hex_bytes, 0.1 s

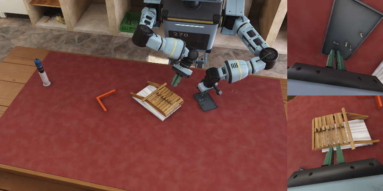R 150 1121 1112, -47 76 -44, -71 -3 70, 10. L 338 1222 1122, -10 97 23, -91 1 -42, 6. Base. Camera 1241, -2 74 67, 100 3 0

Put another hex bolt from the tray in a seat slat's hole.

800800800800800800E8B8008008008088097FDE12800800800
